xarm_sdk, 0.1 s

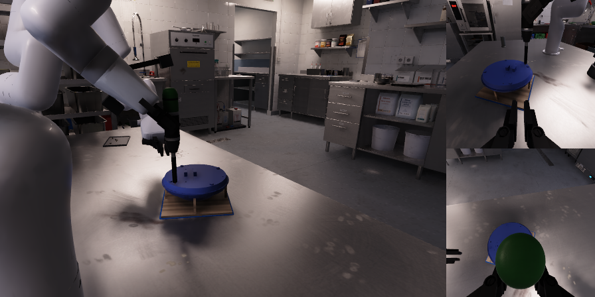R 323 -40 224, 70 -15 -70, -21 -98 0, 33. L 391 157 98, -17 -94 -31, -98 18 0, 10. Camera 101 -587 343, 54 79 -30, 83 -56 1
right.set_servo_cartesian([322.7, -39.7, 223.6, 179.9, -45.6, -12.0])
right.set_gripper_position(316)
left.set_servo_cartesian([390.8, 156.5, 98.2, -179.4, -72.1, -100.9])
left.set_gripper_position(95)

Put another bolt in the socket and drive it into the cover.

right.set_servo_cartesian([322.7, -40.8, 219.6, 180.8, -45.4, -12.5])
right.set_gripper_position(0)
left.set_servo_cartesian([396.3, 177.0, 106.8, -180.3, -69.1, -97.6])
